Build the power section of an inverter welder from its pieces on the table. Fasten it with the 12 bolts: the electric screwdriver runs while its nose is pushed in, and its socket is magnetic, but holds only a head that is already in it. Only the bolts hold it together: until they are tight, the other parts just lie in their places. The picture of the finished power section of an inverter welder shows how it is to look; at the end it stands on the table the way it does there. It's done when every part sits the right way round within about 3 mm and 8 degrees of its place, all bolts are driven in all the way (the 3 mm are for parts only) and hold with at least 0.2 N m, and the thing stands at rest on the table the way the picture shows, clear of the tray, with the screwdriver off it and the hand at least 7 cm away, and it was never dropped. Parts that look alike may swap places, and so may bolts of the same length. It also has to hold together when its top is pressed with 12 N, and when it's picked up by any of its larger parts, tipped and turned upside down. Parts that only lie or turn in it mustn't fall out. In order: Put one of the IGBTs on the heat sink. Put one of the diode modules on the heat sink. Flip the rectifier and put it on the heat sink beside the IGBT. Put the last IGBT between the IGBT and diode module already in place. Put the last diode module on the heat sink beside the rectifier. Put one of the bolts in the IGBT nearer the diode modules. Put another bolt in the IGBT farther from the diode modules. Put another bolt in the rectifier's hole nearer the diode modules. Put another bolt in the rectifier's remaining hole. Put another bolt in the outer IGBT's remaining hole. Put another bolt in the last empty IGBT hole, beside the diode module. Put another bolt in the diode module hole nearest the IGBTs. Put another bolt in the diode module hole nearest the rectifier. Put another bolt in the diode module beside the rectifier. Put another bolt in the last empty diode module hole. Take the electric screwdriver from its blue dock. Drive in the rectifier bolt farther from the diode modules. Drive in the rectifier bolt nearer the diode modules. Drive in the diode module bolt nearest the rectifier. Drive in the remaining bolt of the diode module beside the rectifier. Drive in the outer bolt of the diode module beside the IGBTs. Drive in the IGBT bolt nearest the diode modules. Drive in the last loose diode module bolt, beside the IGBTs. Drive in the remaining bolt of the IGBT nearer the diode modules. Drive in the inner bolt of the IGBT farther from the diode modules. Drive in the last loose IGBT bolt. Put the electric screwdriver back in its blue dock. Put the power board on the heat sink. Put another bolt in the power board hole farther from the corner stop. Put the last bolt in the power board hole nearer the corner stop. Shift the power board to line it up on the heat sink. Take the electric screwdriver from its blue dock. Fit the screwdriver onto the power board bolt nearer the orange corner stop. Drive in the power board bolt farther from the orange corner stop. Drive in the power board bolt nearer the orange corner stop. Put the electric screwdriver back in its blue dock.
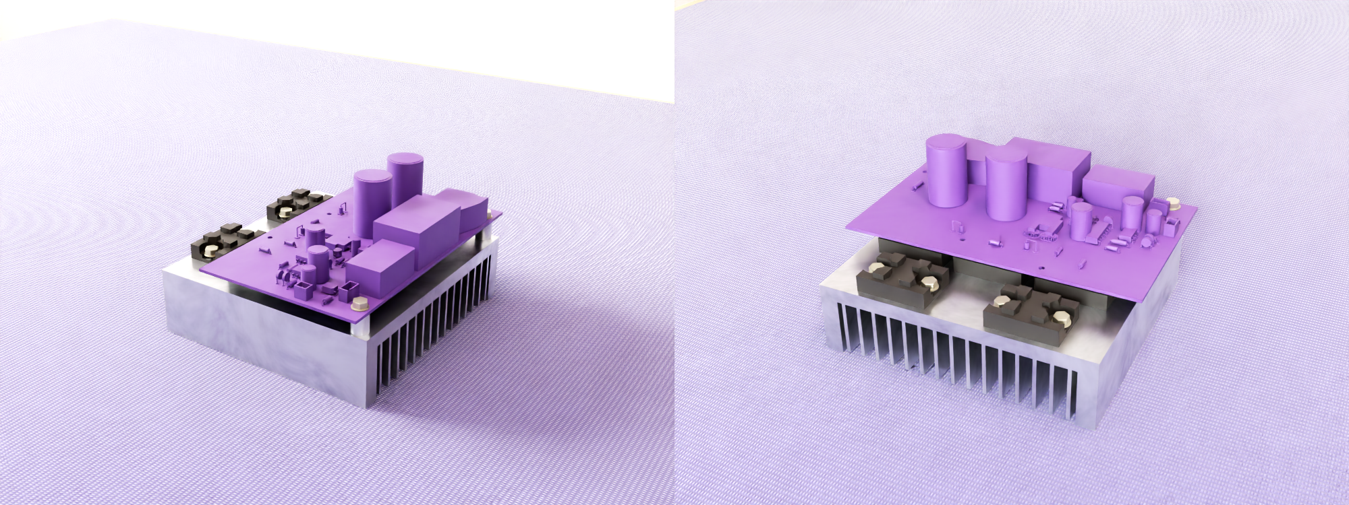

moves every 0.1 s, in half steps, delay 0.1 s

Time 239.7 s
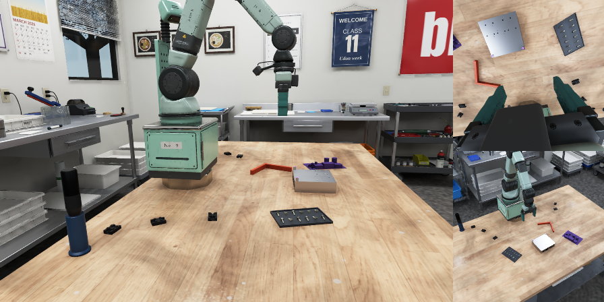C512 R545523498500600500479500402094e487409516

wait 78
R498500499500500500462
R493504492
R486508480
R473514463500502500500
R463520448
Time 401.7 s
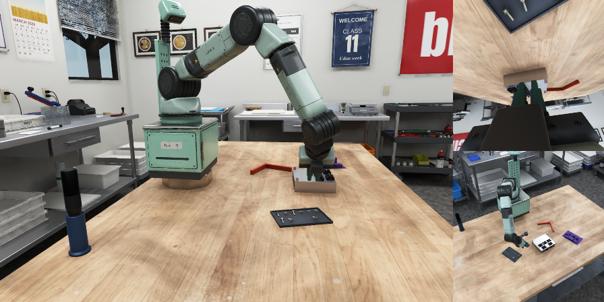C512 R563571474511579560402500518012e518460465

R430518406454486508500
R428520405455486506500
R428522401455486506500
R432524405456488504500
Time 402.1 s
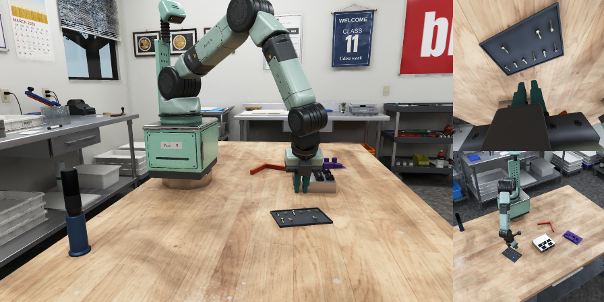C512 R549575454504594533400501509012e516452469

R440526412459488504500
R447528423464490502500
R460526442471492502500
R473522463481496501500
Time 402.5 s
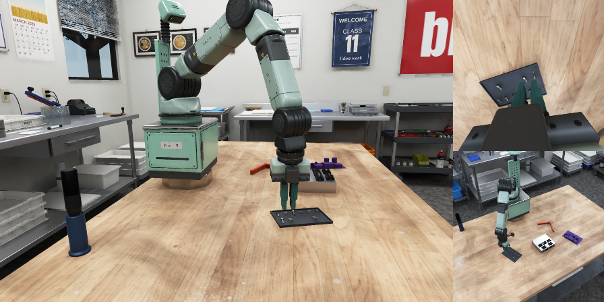C512 R537580437500600507400500502012e515451469

R488518481490498501500
R497512494
R501506498
hold
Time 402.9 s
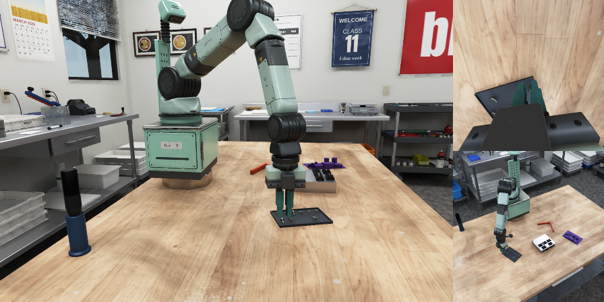C512 R535583434500600500400500500012e516453468

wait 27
R499500502
R499502509499498502500
R501506519499498506500
R501510531499498513500
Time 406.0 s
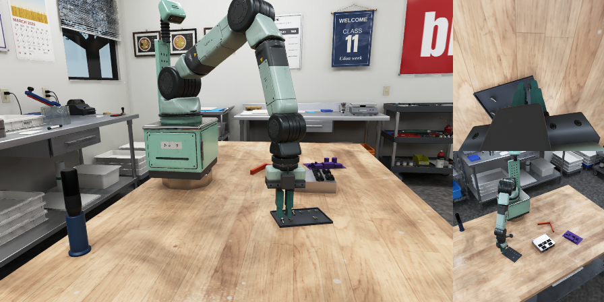C512 R535583435499600500400499499012e516453469

R499514538500498516500
R500518532501498514500
R500518521499500509500
R501518510500500504500
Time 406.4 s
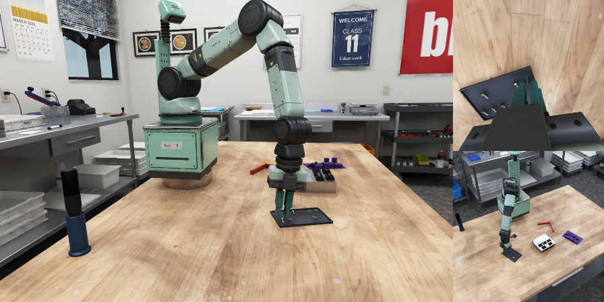C512 R535586441490600500401490498012e524456476

R501514505
R500510500
R500506500
hold
